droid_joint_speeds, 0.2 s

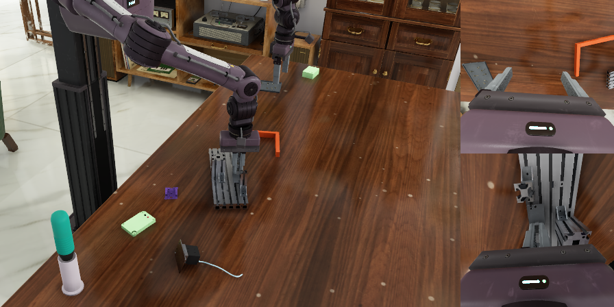R joints 76 23 -108 67 -63 -3 19, 533 -148 50, 0 0 -100, -90 -44 0, 7. L joints 103 45 -126 87 -63 11 -49, 525 301 174, 0 -1 -100, -1 -100 1, 102. Torso joints 801. Base. Camera 903 -1281 873, -28 79 -54, 93 36 4

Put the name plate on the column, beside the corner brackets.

[-0.03, 0.04, 0.00, 0.04, 0.08, -0.05, -0.01, 1.00, 0.00, 0.00, 0.00, 0.00, 0.00, 0.00, 0.00, 0.08, 0.000, 0.000, 0.000, 0.00]
